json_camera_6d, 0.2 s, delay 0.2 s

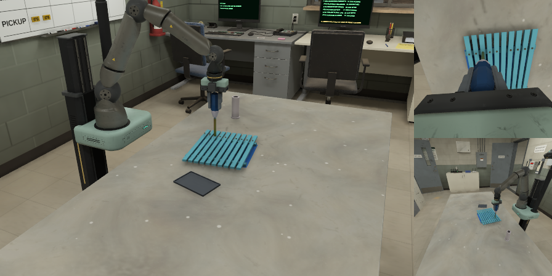R 34 -141 1616, 1 90 43, 94 13 -31, 33. Base. Camera 725, -2 -91 -42
{"arm": {"position": [0.034, -0.141, 1.616], "rotation": [0.333, -0.407, 0.851, 0.943, 0.131, -0.306], "gripper": 0.033}, "base": [0.000, 0.000, 0.000]}

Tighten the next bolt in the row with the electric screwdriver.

{"arm": {"position": [0.034, -0.135, 1.619], "rotation": [0.334, -0.407, 0.850, 0.943, 0.130, -0.307], "gripper": 0.023}, "base": [0.000, 0.000, 0.000]}
